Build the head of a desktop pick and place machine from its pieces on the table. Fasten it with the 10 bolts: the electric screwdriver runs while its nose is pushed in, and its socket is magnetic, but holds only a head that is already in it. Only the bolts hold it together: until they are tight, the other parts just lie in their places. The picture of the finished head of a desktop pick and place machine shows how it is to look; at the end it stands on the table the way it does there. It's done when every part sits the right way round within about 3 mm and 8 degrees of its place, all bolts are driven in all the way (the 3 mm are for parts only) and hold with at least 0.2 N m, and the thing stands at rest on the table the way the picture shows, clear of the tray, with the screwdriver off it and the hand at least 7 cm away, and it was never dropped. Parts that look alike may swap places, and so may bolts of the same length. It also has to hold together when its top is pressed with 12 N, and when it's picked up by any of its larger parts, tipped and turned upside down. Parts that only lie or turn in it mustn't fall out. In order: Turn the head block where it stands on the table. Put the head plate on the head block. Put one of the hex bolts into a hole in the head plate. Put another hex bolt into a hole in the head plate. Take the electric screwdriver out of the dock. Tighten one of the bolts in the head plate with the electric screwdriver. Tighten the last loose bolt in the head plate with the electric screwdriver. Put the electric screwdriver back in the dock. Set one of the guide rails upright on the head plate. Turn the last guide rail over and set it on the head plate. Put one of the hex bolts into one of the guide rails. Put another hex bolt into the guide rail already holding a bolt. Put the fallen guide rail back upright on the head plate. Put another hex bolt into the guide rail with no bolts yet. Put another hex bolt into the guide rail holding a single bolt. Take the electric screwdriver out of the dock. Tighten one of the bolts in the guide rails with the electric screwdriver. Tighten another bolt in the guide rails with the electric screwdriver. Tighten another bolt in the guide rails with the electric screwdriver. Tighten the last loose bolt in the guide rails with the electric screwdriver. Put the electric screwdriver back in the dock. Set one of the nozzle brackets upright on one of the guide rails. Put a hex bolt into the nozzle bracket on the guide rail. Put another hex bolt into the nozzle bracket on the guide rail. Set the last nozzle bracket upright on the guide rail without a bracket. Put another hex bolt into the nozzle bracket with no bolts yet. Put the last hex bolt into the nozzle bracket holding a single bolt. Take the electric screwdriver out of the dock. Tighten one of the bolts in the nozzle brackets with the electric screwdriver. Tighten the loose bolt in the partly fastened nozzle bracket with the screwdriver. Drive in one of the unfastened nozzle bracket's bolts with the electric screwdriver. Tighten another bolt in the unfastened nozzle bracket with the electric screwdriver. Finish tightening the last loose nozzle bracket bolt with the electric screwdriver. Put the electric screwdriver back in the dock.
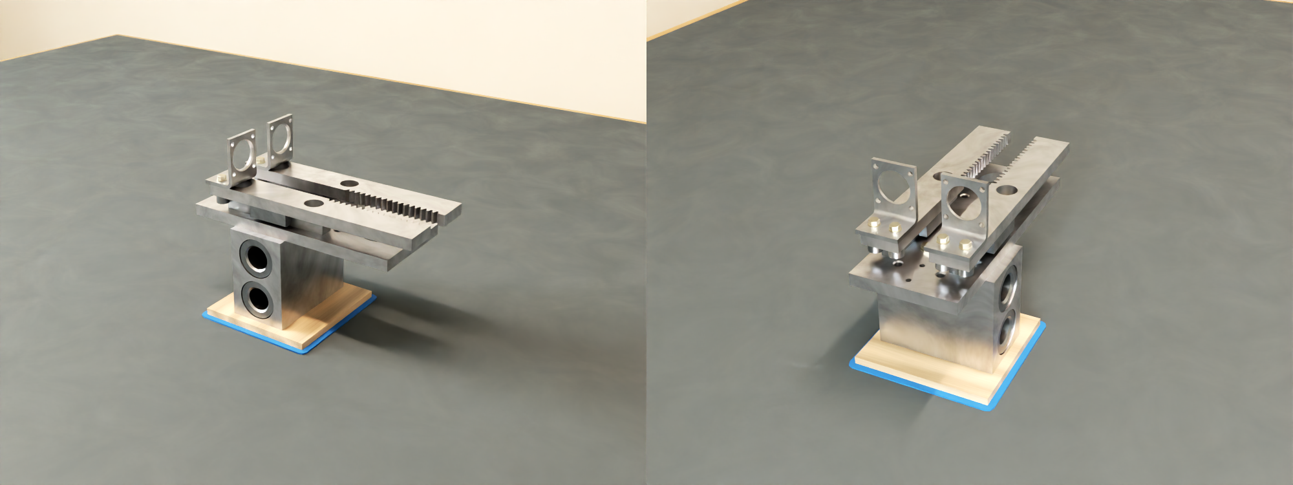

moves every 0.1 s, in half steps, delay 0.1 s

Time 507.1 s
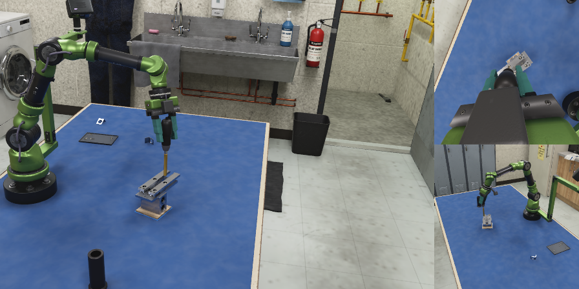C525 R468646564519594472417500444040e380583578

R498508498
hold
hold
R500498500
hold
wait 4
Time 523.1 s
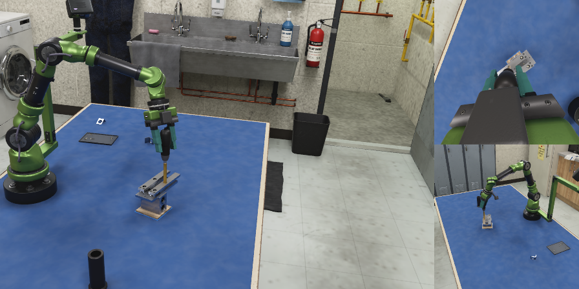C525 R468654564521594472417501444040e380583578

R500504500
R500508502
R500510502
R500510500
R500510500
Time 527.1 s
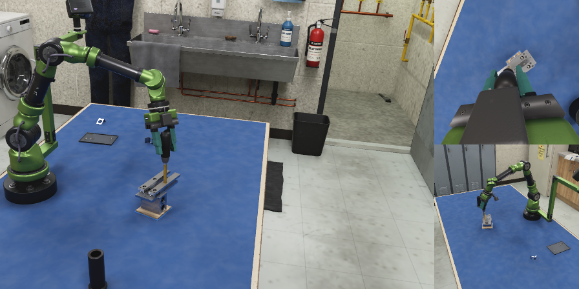C525 R468656564520594472417501444040e381583578

hold
hold
hold
hold
hold
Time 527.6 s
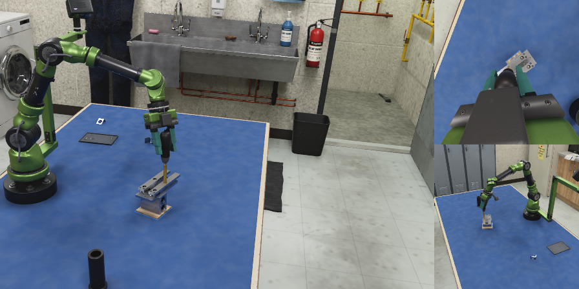C525 R468656564521594472417501444040e380583578

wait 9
R500508502
R500500502
R500490502
R500478500
R498466502
R486464509
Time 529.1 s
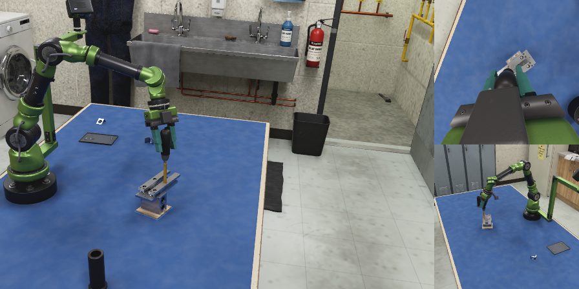C525 R468652564520594472417501444040e380583578

R471476516
R461488520
R461494520
R474498513
R487498507
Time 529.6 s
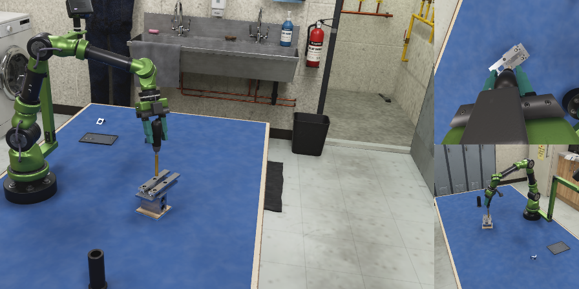C525 R459649569521594472417501444040e371580579

R495498503
hold
hold
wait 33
R500502500
R498508500
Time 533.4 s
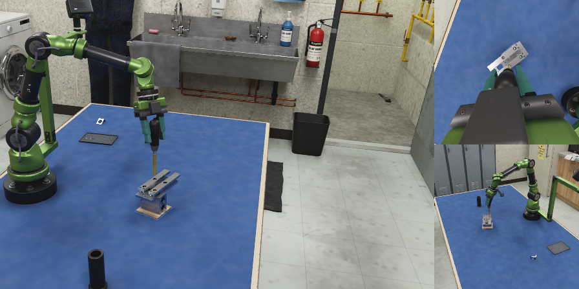C525 R458649569520594472417501444040e371580579

R498512500
R500512500
R502510500
R500508498
R500504498
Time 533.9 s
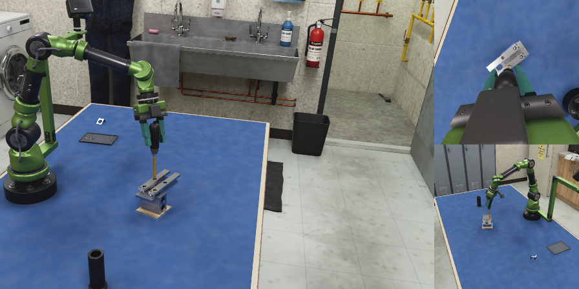C525 R458652569520594472417501444040e371580579

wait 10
R500500500
hold
R500502500
R500502502
R500504502
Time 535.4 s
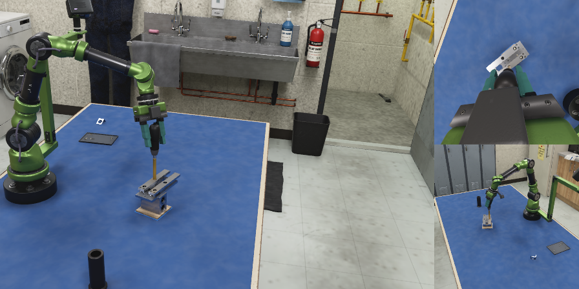C525 R458652569520594472417501444040e371580579

hold
R500506500
hold
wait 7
R500500500
R500496500
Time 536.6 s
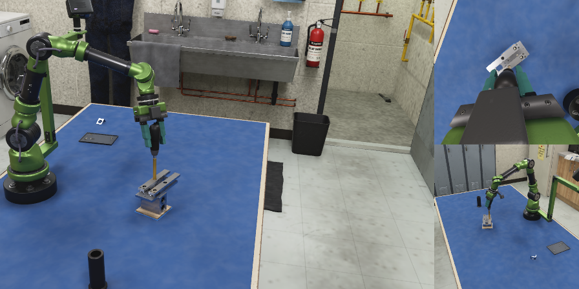C525 R459653569520594472417501444040e372580579

R500496500
hold
hold
hold
hold
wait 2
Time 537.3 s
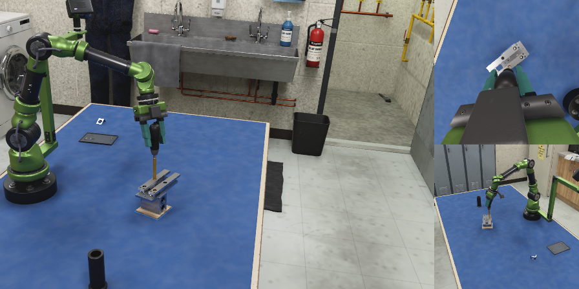C525 R459652569520594472417501444040e371580579

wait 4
R500500502
hold
R500502502
R500502500
R500502500
hold
R500504500
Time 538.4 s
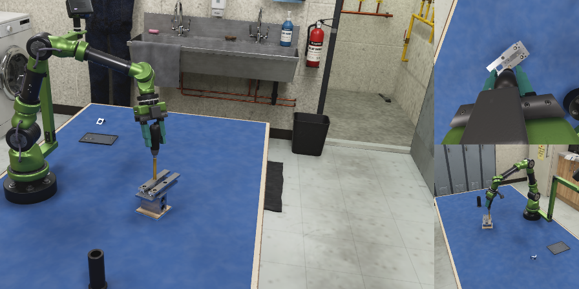C525 R459652569520594472417501444040e372580579

hold
R500506500
hold
hold
hold
